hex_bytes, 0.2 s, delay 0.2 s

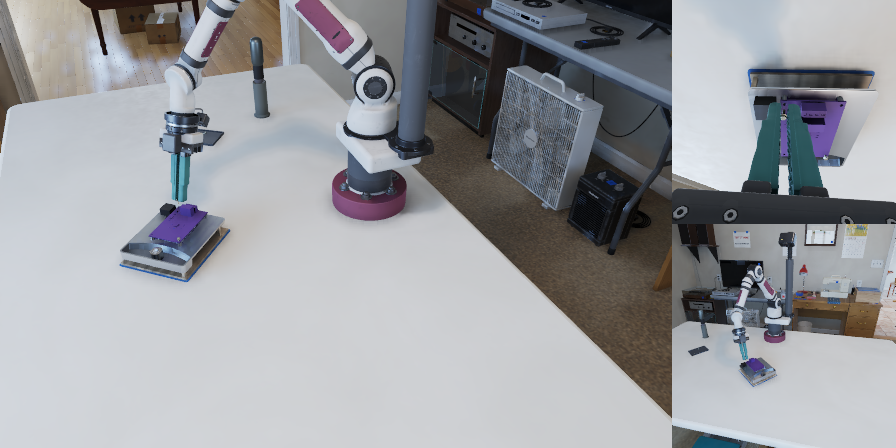R -335 648 1003, -13 95 -29, 91 0 -41, 6. Camera 721, 0 59 81, 100 0 0

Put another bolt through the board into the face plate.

80A800823800800800FFE
